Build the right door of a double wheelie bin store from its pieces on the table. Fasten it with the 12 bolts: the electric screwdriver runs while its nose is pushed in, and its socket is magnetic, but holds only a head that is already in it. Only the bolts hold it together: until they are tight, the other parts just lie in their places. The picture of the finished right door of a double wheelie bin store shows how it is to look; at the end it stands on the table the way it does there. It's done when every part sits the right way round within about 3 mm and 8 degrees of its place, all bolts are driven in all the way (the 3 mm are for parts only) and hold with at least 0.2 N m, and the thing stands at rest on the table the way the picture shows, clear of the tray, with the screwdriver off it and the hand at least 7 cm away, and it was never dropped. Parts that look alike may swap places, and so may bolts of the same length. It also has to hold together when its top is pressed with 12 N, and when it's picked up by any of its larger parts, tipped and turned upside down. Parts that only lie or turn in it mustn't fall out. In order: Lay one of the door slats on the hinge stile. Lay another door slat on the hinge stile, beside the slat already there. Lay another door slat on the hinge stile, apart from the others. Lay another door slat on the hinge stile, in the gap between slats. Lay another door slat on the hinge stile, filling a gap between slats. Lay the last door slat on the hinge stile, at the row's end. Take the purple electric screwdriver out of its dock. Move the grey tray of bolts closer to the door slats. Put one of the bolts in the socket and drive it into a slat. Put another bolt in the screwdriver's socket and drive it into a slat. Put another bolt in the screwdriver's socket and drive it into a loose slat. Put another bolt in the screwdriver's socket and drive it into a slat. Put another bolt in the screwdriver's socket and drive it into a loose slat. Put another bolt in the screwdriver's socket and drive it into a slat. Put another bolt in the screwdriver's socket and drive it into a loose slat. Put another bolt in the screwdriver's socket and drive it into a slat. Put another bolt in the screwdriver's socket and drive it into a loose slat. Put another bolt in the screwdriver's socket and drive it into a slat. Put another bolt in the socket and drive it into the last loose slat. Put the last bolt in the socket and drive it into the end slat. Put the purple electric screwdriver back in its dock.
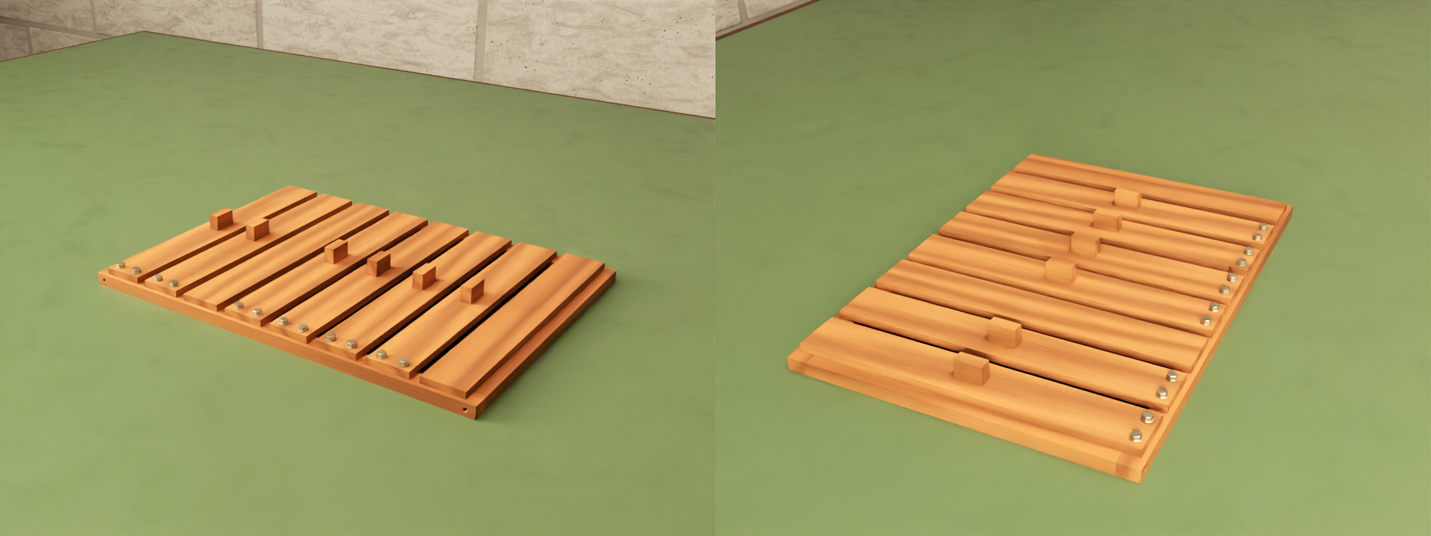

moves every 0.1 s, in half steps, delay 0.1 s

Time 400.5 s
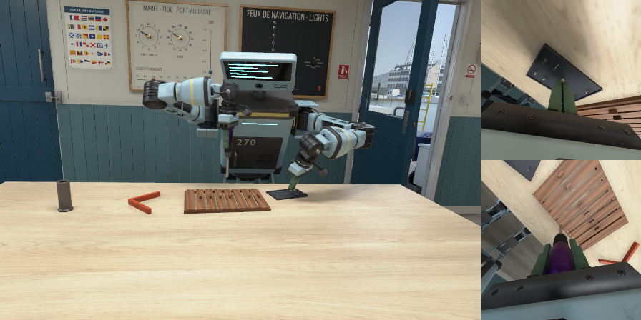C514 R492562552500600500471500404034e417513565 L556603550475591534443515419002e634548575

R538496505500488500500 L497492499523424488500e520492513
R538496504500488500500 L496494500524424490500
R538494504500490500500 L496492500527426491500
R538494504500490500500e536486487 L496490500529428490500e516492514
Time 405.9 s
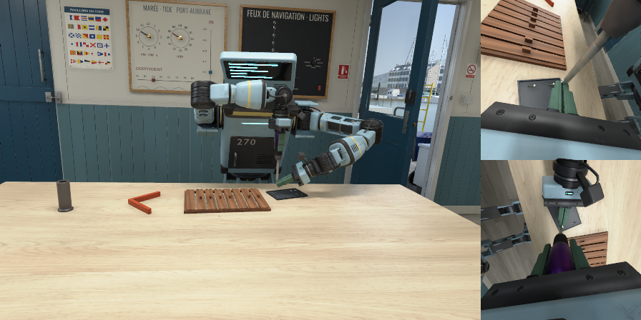C514 R541564554501600500521500402034e464512553 L542601554415551513504481598002e649546588

R497504499
R496502497 L500498500
R498500496
R503500496
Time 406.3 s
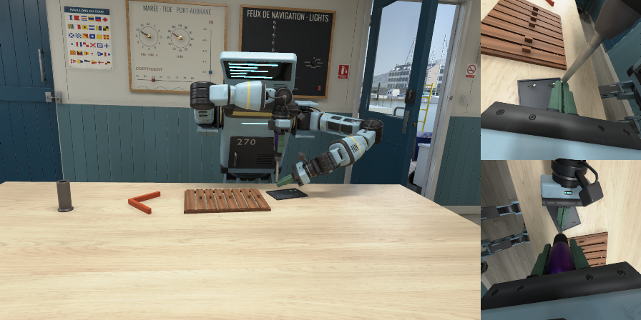C514 R541565554501600500521500402034e463513552 L542601554415551513504481598002e648546588

L500500500496500500500
L500500500485500501500
R500498500 L499498498479500502500
R501498502 L499498498476500501500
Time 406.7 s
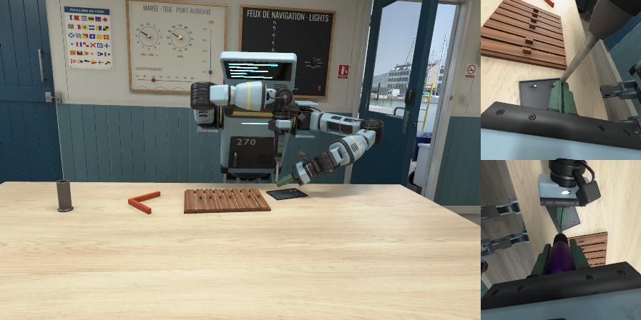C514 R541565553500600501521501402034e464513552 L542601554415552509504489599002e650546589

L499500498479500499500
R501500502 L498500501489500501500
hold
hold
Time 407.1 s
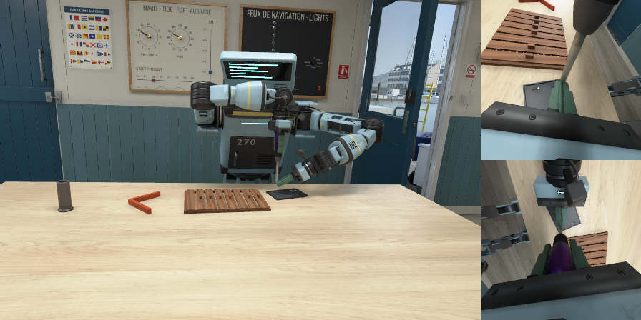C514 R541565554500600500521500402034e464513552 L542601553415552503504500600002e650545590

hold
hold
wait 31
L500500500500500500514
L500500500500500500508
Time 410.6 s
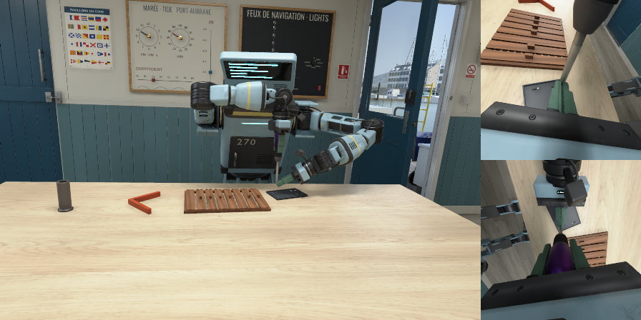C514 R541565554500600500521500402034e464513552 L542601553415552503504500600003e650545590

hold
hold
hold
L513492500
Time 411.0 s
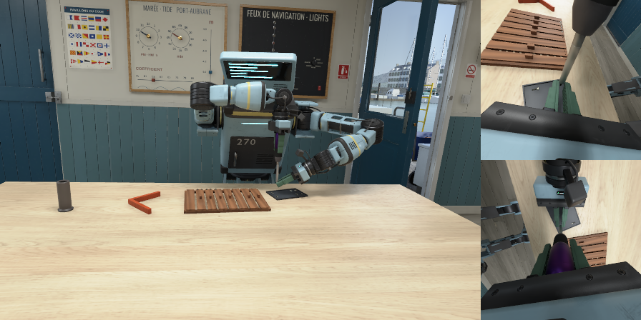C514 R541565554501600500521500402034e464513552 L542601553415552503504500600010e650545590

L529482499500500500491
R485496501500504500500e484492504 L546468497
R464496500500510500500 L555458497e530476541
R439494499500518500500 L511468495498500496500
